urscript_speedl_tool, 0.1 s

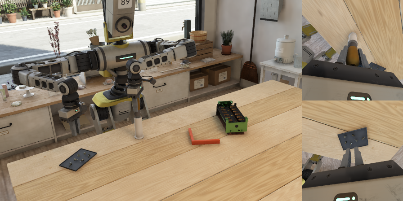R -354 613 1115, 0 100 0, -48 0 -88, 12. L -98 596 1297, 0 100 1, -24 1 -97, 30. Base. Camera 760, -2 40 92, 100 5 0

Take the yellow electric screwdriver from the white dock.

speedl(in_tool([0.000, 0.000, 0.000, 0.00, 0.00, 0.00]), a=5) # right
rq_move(226) # right
speedl(in_tool([0.000, 0.000, 0.000, 0.00, 0.00, 0.00]), a=5) # left
rq_move(209) # left
set_base([0.000, 0.000, 0.00])
